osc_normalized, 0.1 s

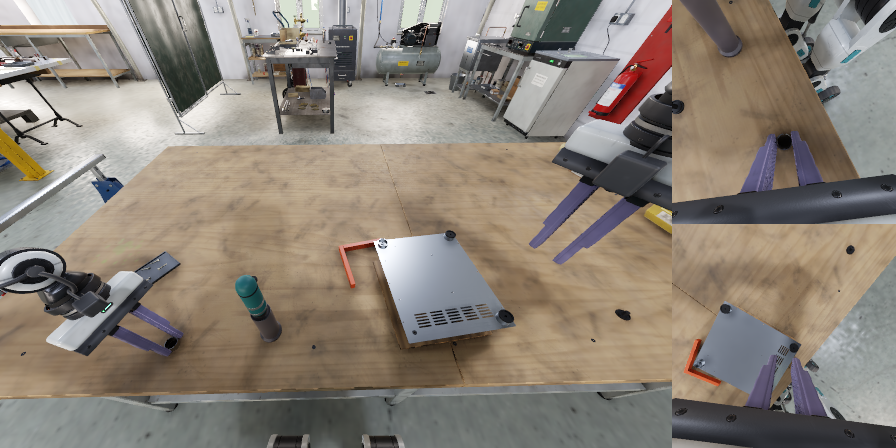R 369 -331 267, 0 0 -100, -87 -50 0, 24. L 310 356 20, -8 -33 -94, -97 25 0, 24. Base. Head 0 45. Camera 151 0 535, 71 0 -71, 0 -100 0

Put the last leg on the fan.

[0.000, -0.025, -0.006, 0.000, 0.000, 0.000, 0.55, 0.000, 0.000, 0.012, 0.000, 0.000, 0.000, 1.00, 0.000, 0.000, 0.000, 0.000, 0.000]
